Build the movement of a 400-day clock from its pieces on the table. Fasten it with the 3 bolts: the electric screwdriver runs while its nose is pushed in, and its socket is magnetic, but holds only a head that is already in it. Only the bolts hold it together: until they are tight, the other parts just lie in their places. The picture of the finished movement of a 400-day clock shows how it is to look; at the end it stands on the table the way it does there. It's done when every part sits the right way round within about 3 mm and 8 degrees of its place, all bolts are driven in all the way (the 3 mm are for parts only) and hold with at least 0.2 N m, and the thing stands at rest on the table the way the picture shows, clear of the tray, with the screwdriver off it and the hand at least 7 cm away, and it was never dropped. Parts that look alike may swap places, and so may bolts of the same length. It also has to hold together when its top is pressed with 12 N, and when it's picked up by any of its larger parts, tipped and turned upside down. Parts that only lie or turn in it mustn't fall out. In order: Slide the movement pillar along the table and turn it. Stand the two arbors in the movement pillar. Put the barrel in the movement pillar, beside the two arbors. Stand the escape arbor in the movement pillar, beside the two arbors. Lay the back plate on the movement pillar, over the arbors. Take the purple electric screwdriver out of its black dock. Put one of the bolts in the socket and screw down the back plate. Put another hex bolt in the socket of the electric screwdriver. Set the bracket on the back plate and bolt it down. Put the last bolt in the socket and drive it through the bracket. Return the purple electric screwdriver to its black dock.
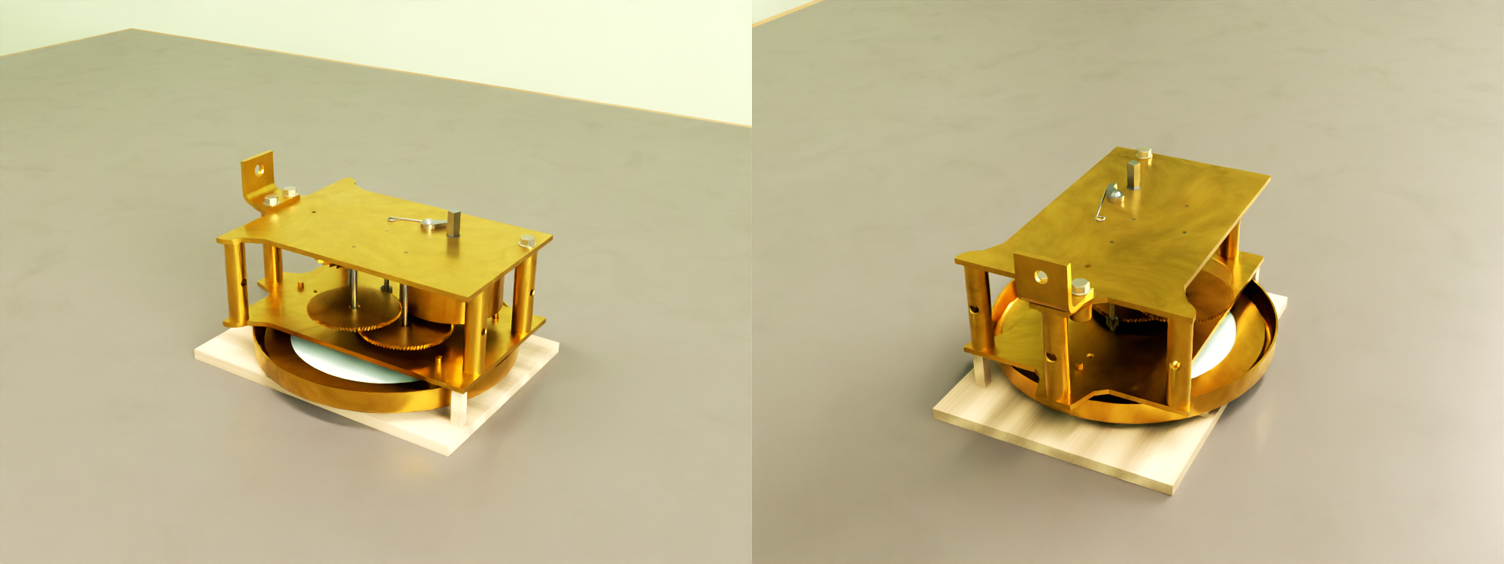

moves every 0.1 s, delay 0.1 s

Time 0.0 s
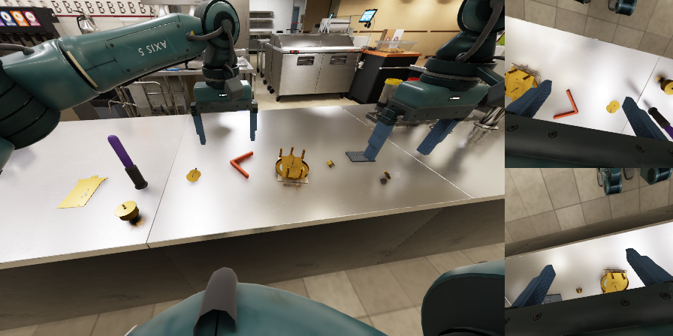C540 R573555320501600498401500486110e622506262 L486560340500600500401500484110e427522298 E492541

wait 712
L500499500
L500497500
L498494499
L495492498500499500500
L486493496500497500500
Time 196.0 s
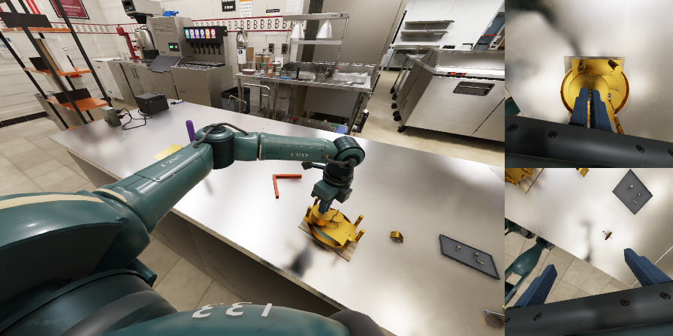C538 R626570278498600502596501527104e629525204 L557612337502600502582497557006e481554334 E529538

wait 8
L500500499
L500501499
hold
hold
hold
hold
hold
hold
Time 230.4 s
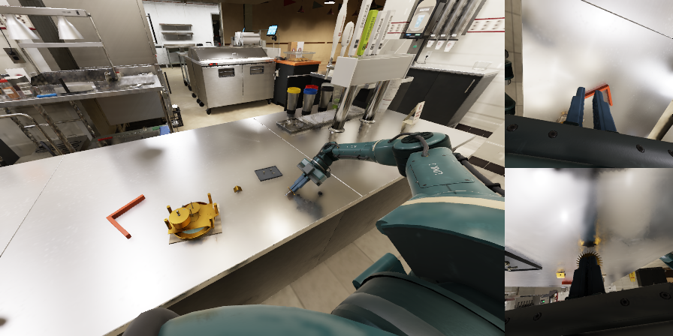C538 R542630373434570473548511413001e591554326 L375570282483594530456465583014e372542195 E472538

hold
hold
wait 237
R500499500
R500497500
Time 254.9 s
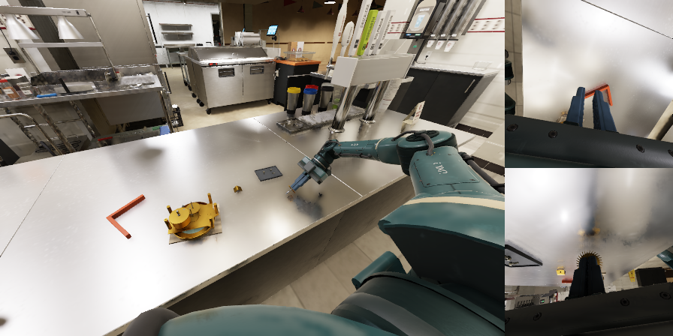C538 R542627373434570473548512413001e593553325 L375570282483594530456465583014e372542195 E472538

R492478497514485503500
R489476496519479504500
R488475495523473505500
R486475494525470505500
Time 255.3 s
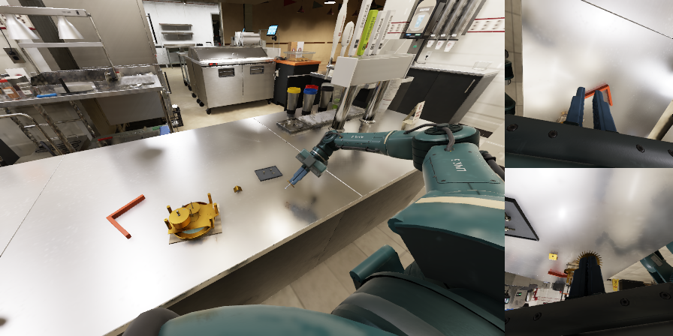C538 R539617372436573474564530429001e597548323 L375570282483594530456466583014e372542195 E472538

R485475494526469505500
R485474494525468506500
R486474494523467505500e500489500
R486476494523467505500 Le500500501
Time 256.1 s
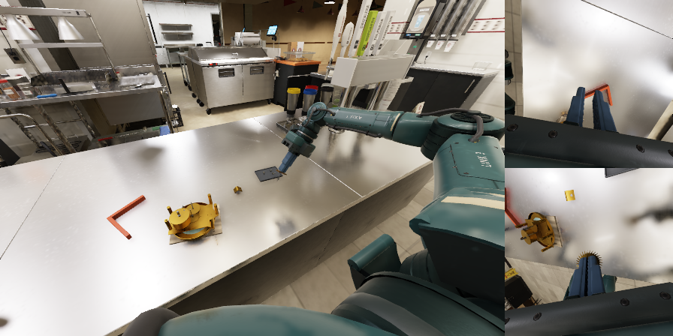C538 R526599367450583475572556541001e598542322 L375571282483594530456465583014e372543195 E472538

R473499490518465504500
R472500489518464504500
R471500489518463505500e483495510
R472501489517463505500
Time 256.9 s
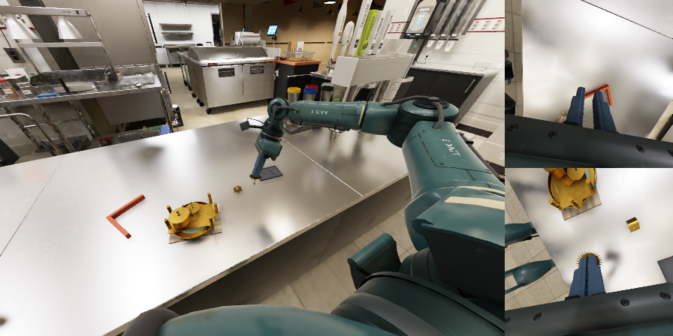C538 R502597358466591475479519596001e583539331 L375570282483594530456465583014e372543195 E472538

R471501489513461504500
R471500490512461504500
R472500489511460503500
R472500490510460503500
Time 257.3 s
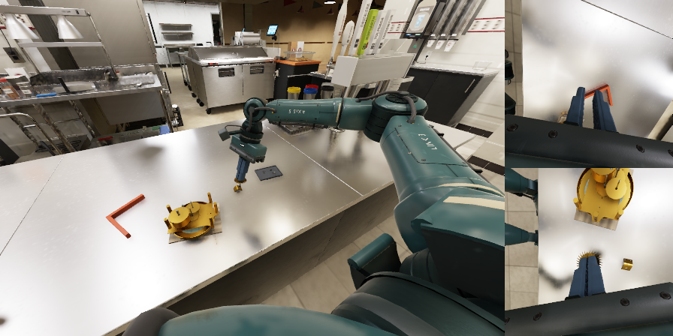C538 R489596353476594476427499569001e571538335 L375569282483594530456465583014e372542195 E472538

R472500490508460503500
R472500489507460502500e466497505
R473501489507460502500
R475500489506462503500
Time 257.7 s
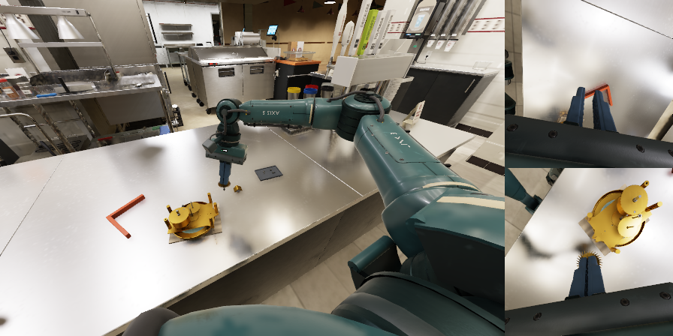C538 R477597348487596477402490514001e557539338 L375570282483594530456466583014e372543195 E472538

R480501491504470502500
R484500493503477501500
R486500493502479501500
R486501494502480501500
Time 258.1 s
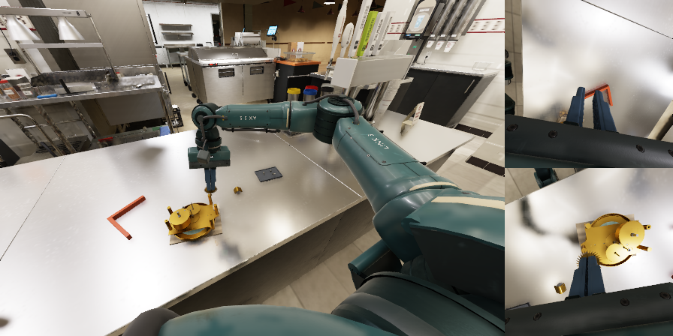C538 R468599344495598479406488467001e545540338 L375571282483594530456466583014e372543195 E472538

R487502494502482501500
R489502495501484501500
R490502495501485500500
R490503496501485500500
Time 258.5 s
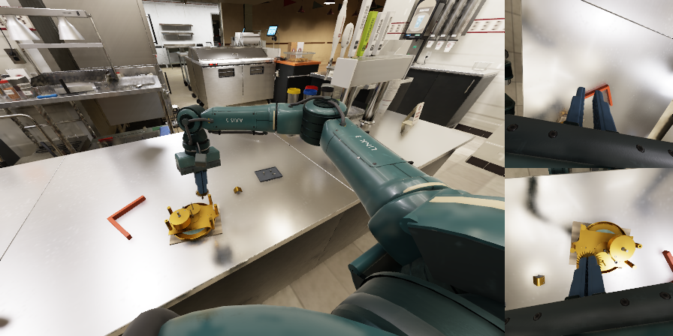C538 R462599341499598480420488442001e538541338 L375571282483594530456465583014e372543195 E472538

R491506497501487501500
R494508498501490501500
R497507498
R498504499500499500500
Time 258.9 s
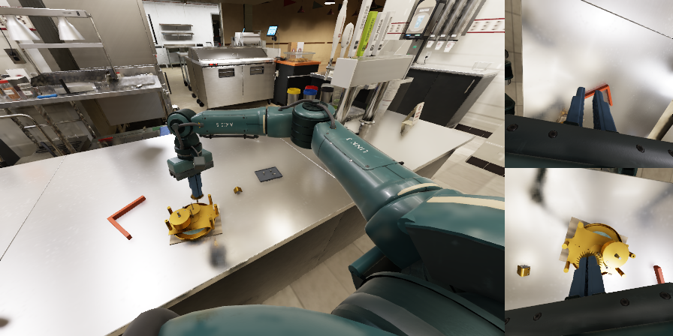C538 R459602340502598482433488427001e533542337 L375571282483594530456465583014e372543195 E472538

hold
hold
hold
hold
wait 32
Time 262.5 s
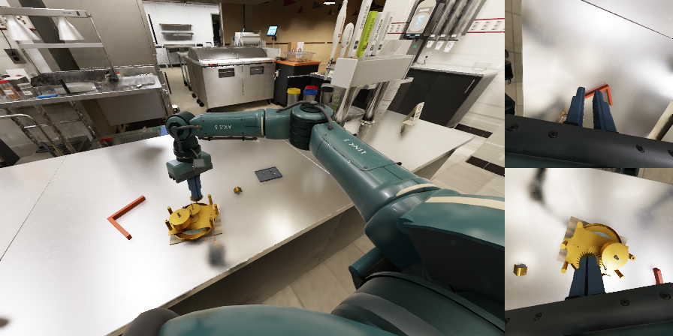C538 R458603340502598482433488426001e532543337 L375571282483594530456465583014e372543195 E472538

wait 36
R500501500
R500503500
R500508501500500499500
R499515501
R499522501
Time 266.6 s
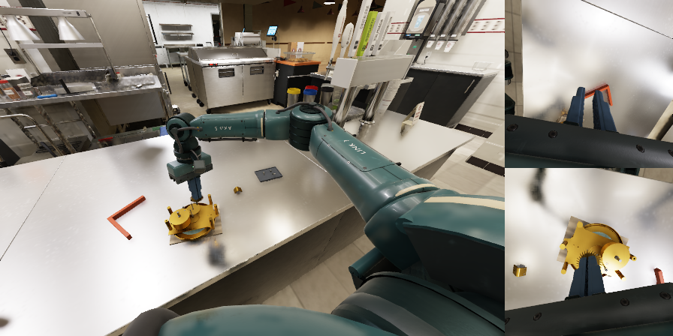C538 R458604340503598482433488426001e532544337 L375571282483594530456465583014e372543195 E472538

R500525500
R500524500
R500520500
R500514499
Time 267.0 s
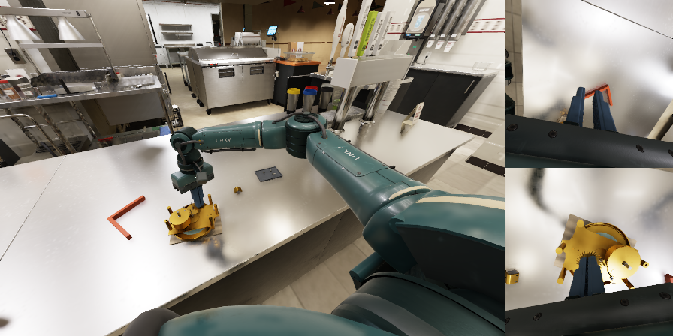C538 R458614340503598482433489426001e531549336 L375571282483594530456465583014e372543195 E472538

R499508500
R499504500
R500501500
hold
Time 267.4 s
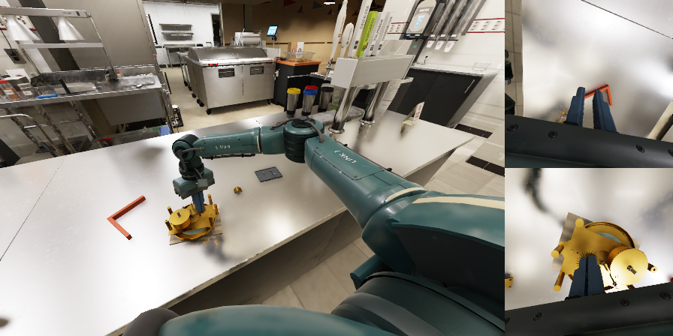C538 R458619340503598482433489426001e530551336 L375571282483594530456465583014e372543195 E472538

hold
hold
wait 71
R500501500500501500500
R500503500
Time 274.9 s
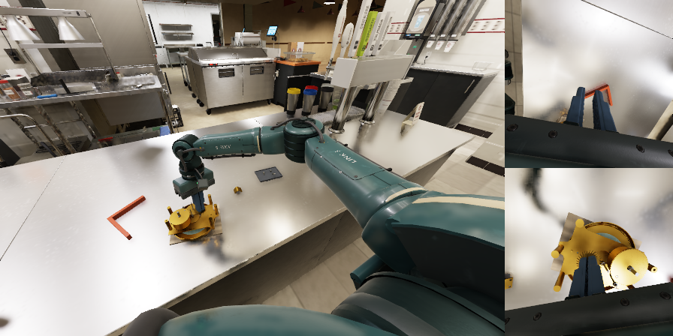C538 R458619340503598482433489426001e530551336 L375571282483594530456465583014e372543195 E472538

R500504500
R500503500
R500502500
hold
hold
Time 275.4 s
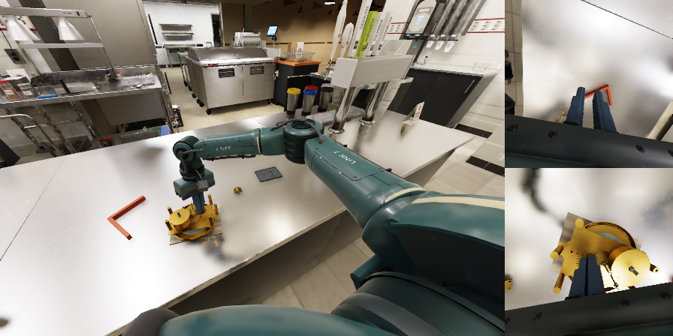C538 R458620340503598482433488427001e530552336 L375571282483594530456465583014e372543195 E472538

hold
hold
hold
hold
hold
hold
hold
hold
R500503500
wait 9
R500502500
R500500500
R500499500
hold
hold
R500500500
R500502500
hold
hold
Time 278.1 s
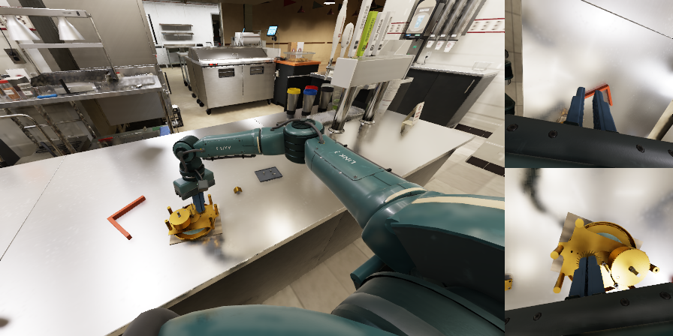C538 R458620340503598482433489427001e530552336 L375571282483594530456465583014e372543195 E472538

hold
hold
hold
hold
hold
hold
hold
hold
hold
R500502500
hold
R500503500
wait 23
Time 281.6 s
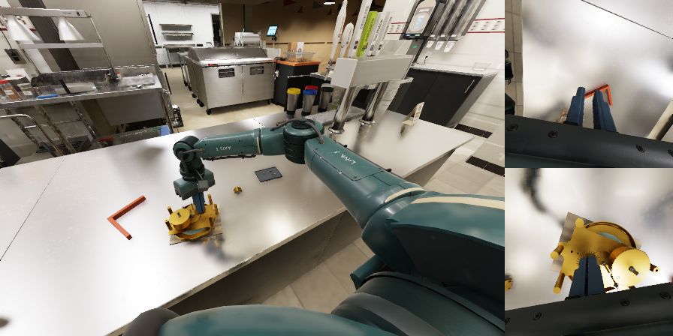C538 R458620340503598482433489427001e530552336 L375571282483594530456465583014e372543195 E472538

hold
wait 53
R500499500
R500498501
R500498501500501499500
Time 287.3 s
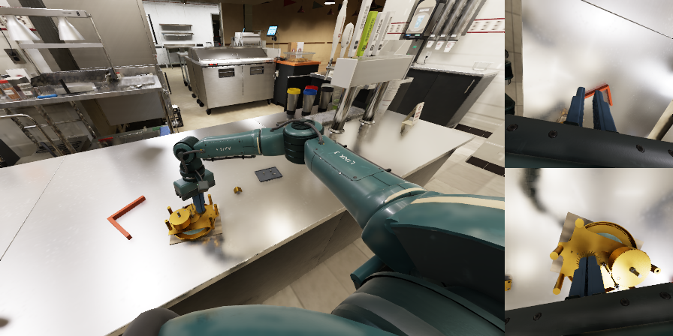C538 R458620340503598482433489427001e530552336 L375571282483594530456465583014e372543195 E472538

hold
R499501500500501499500
R499503500
hold
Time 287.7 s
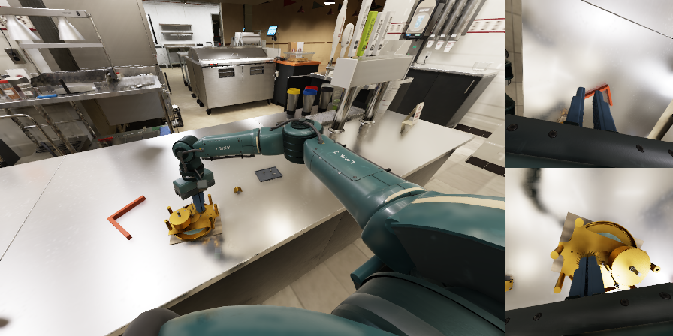C538 R458620340504598482432489428001e529552336 L375571282483594530456465583014e372543195 E472538

hold
hold
hold
hold
hold
hold
hold
hold
hold
hold
R500502500
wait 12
R500500500
R500498500
hold
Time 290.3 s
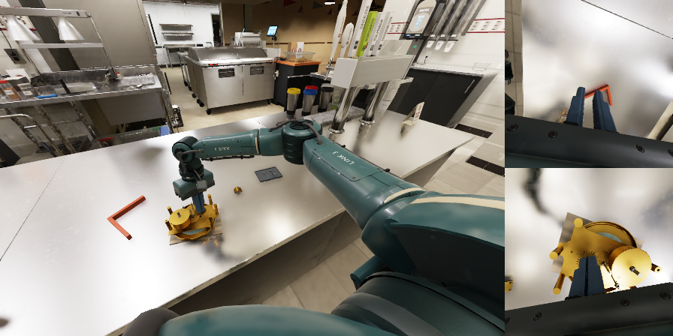C538 R458620340504598482431489428001e529552336 L375571282483594530456465583014e372543195 E472538

hold
R500501501
R500502501
hold
R500502500
hold
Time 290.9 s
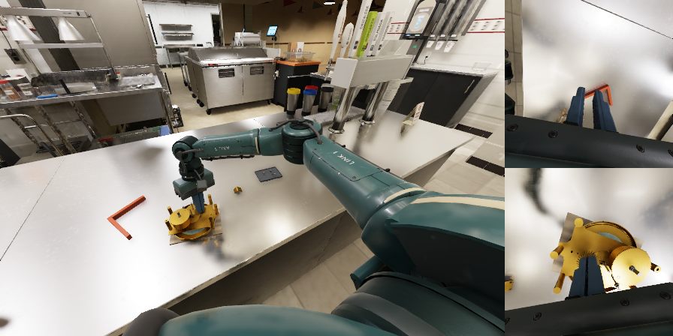C538 R458620340504598482431489428001e529552336 L375571282483594530456465583014e372543195 E472538

hold
hold
hold
hold
hold
hold
R500501500
R500502500
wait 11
R500500500
R500498500
hold
hold
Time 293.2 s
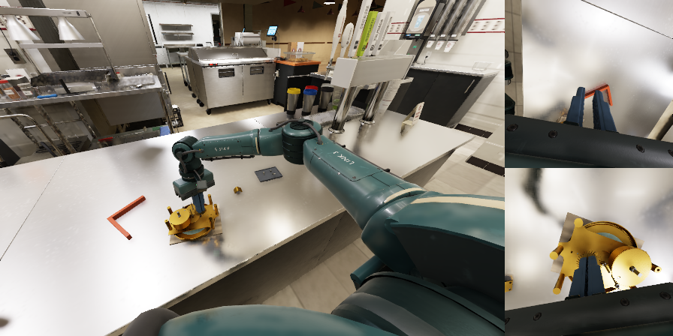C538 R458620340504598482431489428001e529552336 L375571282483594530456466583014e372543195 E472538

R500501500
R501502500
R501502500
hold
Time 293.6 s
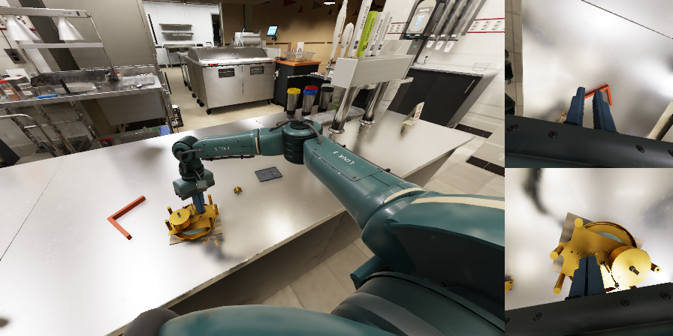C538 R458620340504598482431489428001e530552336 L375571282483594530456465583014e372543195 E472538

hold
hold
hold
hold
hold
hold
hold
hold
hold
R501502500
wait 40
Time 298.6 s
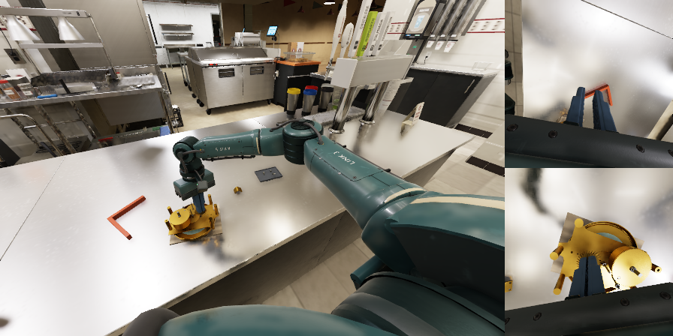C538 R458620340503598482431489428001e530552336 L375571282483594530456465583014e372543195 E472538

hold
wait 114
R500500500
R500497500
R501496500500501500500
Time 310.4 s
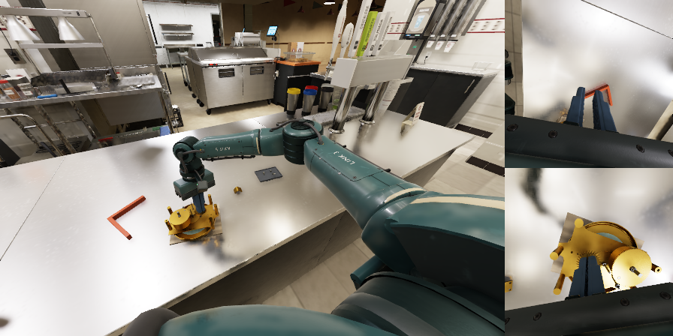C538 R458620340504598482431489428001e530552336 L375571282483594530456465583014e372543195 E472538

R501497500500503500500
R500500500
R499503500
R499503499
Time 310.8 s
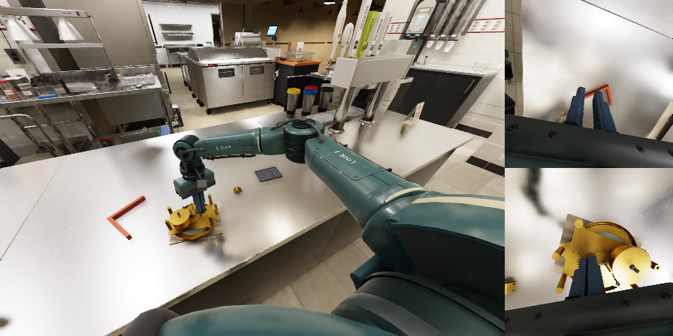C538 R458619340503598482429489430001e530551336 L375571282483594530456465583014e372543195 E472538

hold
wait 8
R500501500
R499499500
hold
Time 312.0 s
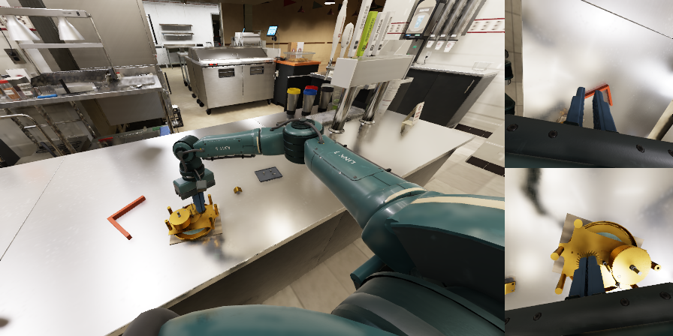C538 R458619340503598482429489430001e530552336 L375571282483594530456465583014e372543195 E472538

hold
hold
R500502500
hold
hold
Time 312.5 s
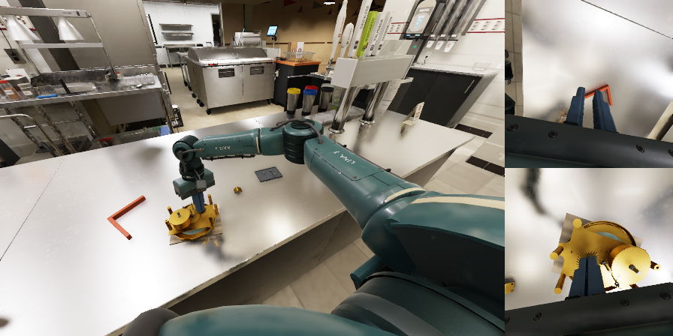C538 R458620340503598482430489430001e530552336 L375571282483594530456465583014e372543195 E472538

R500500500
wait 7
R500501500500501499500
R499501500501501497500
R498501500502500495500
R498500499502499493500
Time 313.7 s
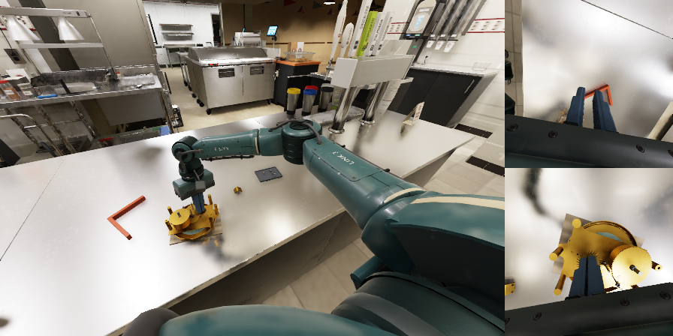C538 R457620340505598482429491431001e529552336 L375571282483594530456465583014e372543195 E472538

R497500499503500493500
R497500499503500493500
R498500499
hold
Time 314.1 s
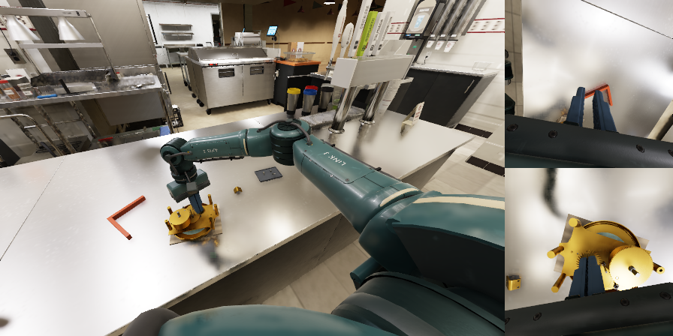C538 R456620340516598486429501430001e522551333 L375571282483594530456465583014e372543195 E472538

R499500499500500500500
hold
hold
hold
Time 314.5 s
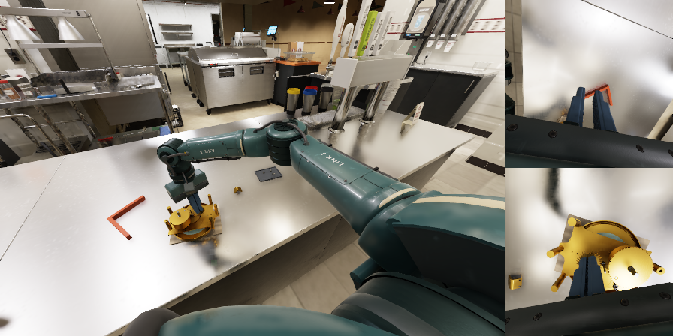C538 R456620340517598486429502430001e521551333 L375571282483594530456465583014e372543195 E472538

hold
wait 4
R500500499500500500509
hold
R500501500500500500509
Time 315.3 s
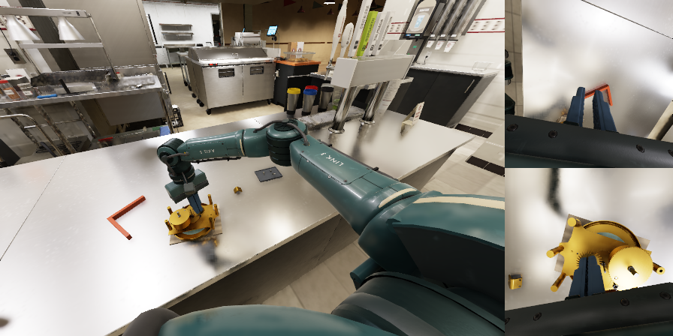C538 R456620340517598486428503430001e521551333 L375571282483594530456465583014e372543195 E472538

R500501501500500500509
R500501500499500500509
R500501500500500500509
R500501500500500500509
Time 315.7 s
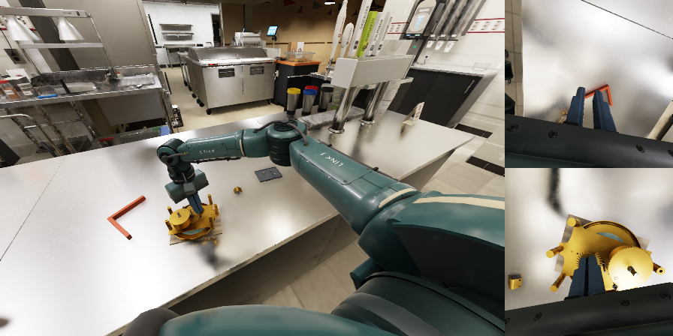C538 R456620340517598486429503430002e520551333 L375571282483594530456465583014e372543195 E472538

R500501500500500501509
R500501500500500500514
R500501500500500500509
hold
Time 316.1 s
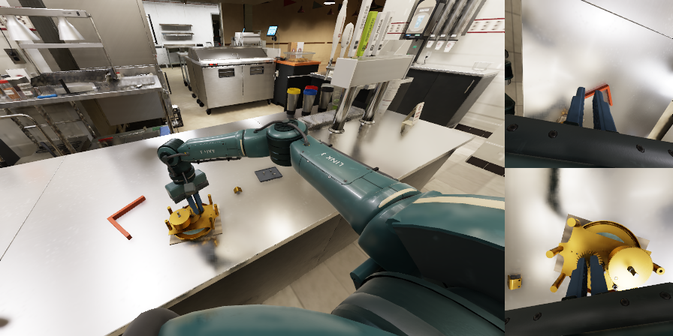C538 R456620340517598486429502430011e521551333 L375571282483594530456465583014e372543195 E472538

hold
hold
hold
R500499500
hold
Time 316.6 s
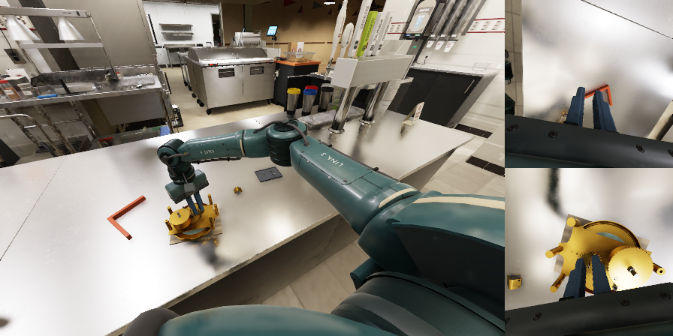C538 R456620340517598486429502430011e521551333 L375571282483594530456465583014e372543195 E472538

R499497501
R499493501
R499488501
R498483502
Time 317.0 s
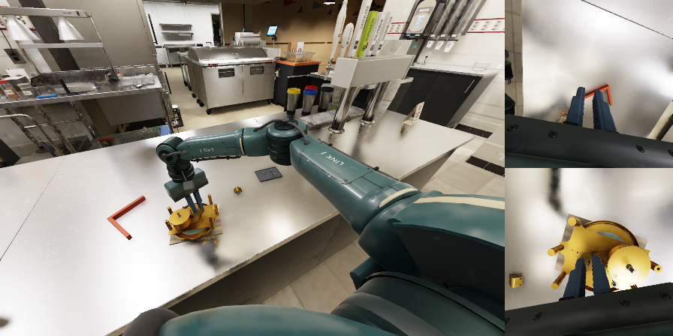C538 R456618340517598486429502430011e521550333 L375571282483594530456465583014e372543195 E472538

R497481502
R497485501
R498491501
hold
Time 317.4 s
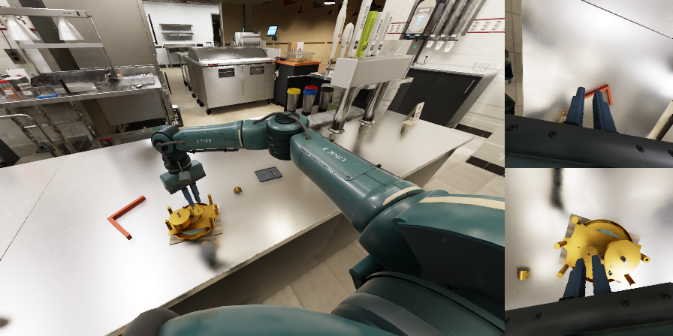C538 R455611341517598486429502430011e520547333 L375571282483594530456465583014e372543195 E472538

hold
hold
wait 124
R500499500 L499501499500500500511
R500498501 L497502498499501500500
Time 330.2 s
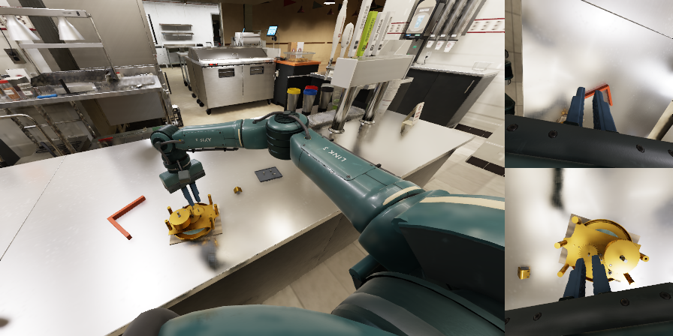C538 R455611341517598486429502430011e520546333 L375571282483594530456465583014e372543195 E472538

R500495501 L492505493498504501520
R502491501 L486511485497507501500
R508487502500501500500 L480517477496510501515
R516484504501502501500 L475522471494513502500
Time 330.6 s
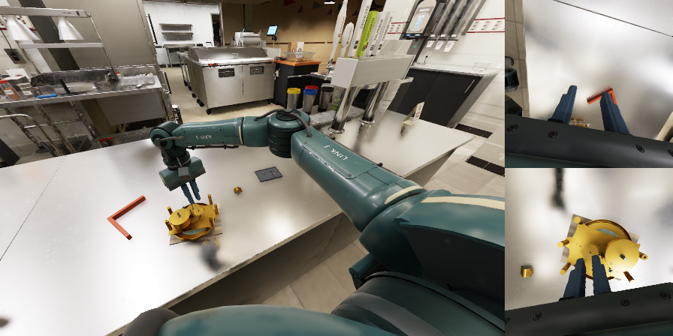C538 R456608341517598486429502430011e520545333 L371575277485595528462468587042e373544191 E472538

R524482506502503501500 L471523468494515502514
R532481508502503501500e537484509 L470524467494516502500
R537481509502504502500 L470524468494516502514
R540483510502505502500 L469523469494516502500
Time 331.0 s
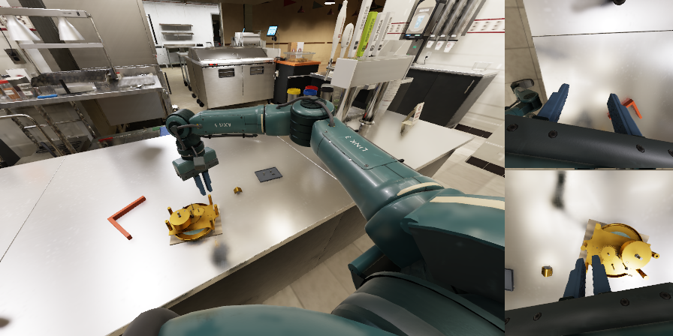C538 R467601344514598488425503433011e532541337 L359586264488597522484476596065e376546179 E472538

R540484511502504502500 L469522470494516501514
R540481512502504502500 L469522469494516501500e505504489
R540480511502505501500e541490497 L469522467494516501514
R540481510502505501500 L468522467494516501500
